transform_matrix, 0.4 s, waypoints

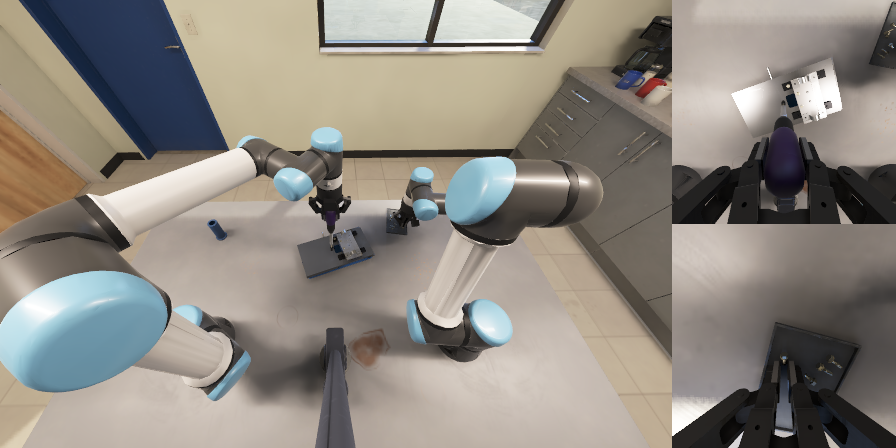R 536 -323 789, -1 1 -100, -10 100 1, 8. L 393 10 1030, 0 -1 -100, 0 -100 1, 34. Camera -86 -1 1616, 60 -1 -80, -1 -100 0
right matrix: -0.995 -0.099 -0.011 0.536 -0.099 0.995 0.008 -0.323 0.010 0.009 -1.000 0.789; gripper: 0.008
left matrix: 1.000 0.002 0.003 0.393 0.002 -1.000 -0.009 0.010 0.003 0.009 -1.000 1.030; gripper: 0.034

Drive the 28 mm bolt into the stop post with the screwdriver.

right matrix: -0.995 -0.099 -0.011 0.535 -0.099 0.995 0.008 -0.323 0.010 0.009 -1.000 0.787; gripper: 0.009
left matrix: 1.000 0.002 0.005 0.393 0.002 -1.000 -0.009 0.009 0.005 0.009 -1.000 1.028; gripper: 0.025
